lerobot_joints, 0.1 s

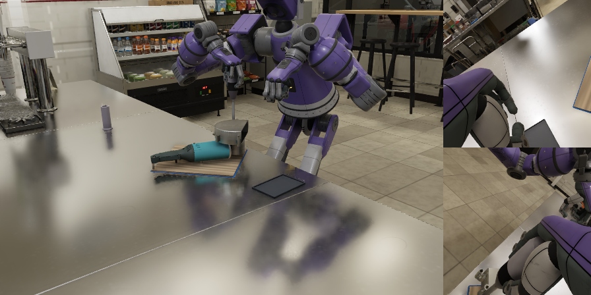R joints 87 37 -36 126 96 -92 -10, 372 -48 265, -3 4 -100, 2 100 4, 29, tips 15 22 124, 24 66 125, 7 67 126, -10 43 55. L joints 77 47 -21 120 56 -102 30, 509 230 258, 0 -1 -100, -98 18 0, 7, tips 17 -31 107, 18 -63 108, 6 -43 74, -10 -40 66. Torso joints 389. Base. Camera 1578 892 572, -72 -60 -34, -63 77 -2
{"right_j1.pos": 86.9, "right_j2.pos": 37.3, "right_j3.pos": -36.4, "right_j4.pos": 126.0, "right_j5.pos": 95.6, "right_j6.pos": -91.8, "right_j7.pos": -9.7, "right_grip.pos": 31, "right_thumb_x.pos": 15.1, "right_thumb_y.pos": 22.0, "right_thumb_z.pos": 124.3, "right_index_x.pos": 24.0, "right_index_y.pos": 65.9, "right_index_z.pos": 125.3, "right_middle_x.pos": 7.0, "right_middle_y.pos": 66.7, "right_middle_z.pos": 125.8, "right_ring_x.pos": -10.0, "right_ring_y.pos": 43.1, "right_ring_z.pos": 55.5, "left_j1.pos": 76.8, "left_j2.pos": 47.5, "left_j3.pos": -20.6, "left_j4.pos": 120.3, "left_j5.pos": 55.6, "left_j6.pos": -101.7, "left_j7.pos": 30.1, "left_grip.pos": 7, "left_thumb_x.pos": 17.4, "left_thumb_y.pos": -31.2, "left_thumb_z.pos": 106.6, "left_index_x.pos": 17.7, "left_index_y.pos": -62.5, "left_index_z.pos": 108.0, "left_middle_x.pos": 6.4, "left_middle_y.pos": -43.4, "left_middle_z.pos": 73.8, "left_ring_x.pos": -9.7, "left_ring_y.pos": -40.0, "left_ring_z.pos": 66.2, "t1.pos": 388.8, "forward.pos": 0.0, "left.pos": 0.0, "turn_left.pos": 0.0}

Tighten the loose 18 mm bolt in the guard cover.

{"right_j1.pos": 86.5, "right_j2.pos": 37.4, "right_j3.pos": -36.6, "right_j4.pos": 126.1, "right_j5.pos": 95.4, "right_j6.pos": -91.6, "right_j7.pos": -9.9, "right_grip.pos": 15, "right_thumb_x.pos": 18.1, "right_thumb_y.pos": 53.0, "right_thumb_z.pos": 114.3, "right_index_x.pos": 22.2, "right_index_y.pos": 52.0, "right_index_z.pos": 120.2, "right_middle_x.pos": 6.0, "right_middle_y.pos": 50.9, "right_middle_z.pos": 119.0, "right_ring_x.pos": -10.0, "right_ring_y.pos": 42.9, "right_ring_z.pos": 55.6, "left_j1.pos": 76.8, "left_j2.pos": 47.5, "left_j3.pos": -20.6, "left_j4.pos": 120.3, "left_j5.pos": 55.6, "left_j6.pos": -101.8, "left_j7.pos": 30.1, "left_grip.pos": 7, "left_thumb_x.pos": 17.3, "left_thumb_y.pos": -30.4, "left_thumb_z.pos": 106.7, "left_index_x.pos": 18.1, "left_index_y.pos": -62.0, "left_index_z.pos": 108.1, "left_middle_x.pos": 6.4, "left_middle_y.pos": -43.7, "left_middle_z.pos": 73.5, "left_ring_x.pos": -9.7, "left_ring_y.pos": -39.9, "left_ring_z.pos": 66.2, "t1.pos": 388.7, "forward.pos": 0.0, "left.pos": 0.0, "turn_left.pos": 0.0}
